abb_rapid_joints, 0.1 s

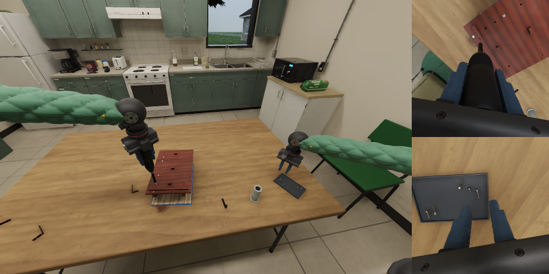R joints 66 80 -87 109 -96 73 -98, 617 -544 847, -5 6 -100, 79 61 0, 26. L joints 114 47 -115 129 -81 75 114, 586 149 1078, 0 0 -100, 59 -81 0, 36. Torso joints 717. Base. Camera 146 -16 1491, 79 -13 -60, -16 -99 0
T_ROB_R: MoveAbsJ [66.4,79.5,-86.5,108.8,-96.1,73.1,-98.5], vmax, fine, tool0;
T_ROB_R: g_MoveTo 25.7;
T_ROB_L: MoveAbsJ [114.2,46.9,-114.6,128.9,-81.3,75.0,113.6], vmax, fine, tool0;
T_ROB_L: g_MoveTo 36.0;
Set_torso [716.7];
Set_base [0.0,0.0,0.0];

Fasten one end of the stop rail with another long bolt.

T_ROB_R: MoveAbsJ [64.5,79.4,-87.6,109.1,-102.1,70.1,-96.7], vmax, fine, tool0;
T_ROB_L: MoveAbsJ [112.7,47.1,-115.6,129.1,-83.5,74.0,118.0], vmax, fine, tool0;
T_ROB_L: g_MoveTo 0.0;
Set_base [-0.1,0.0,0.0];
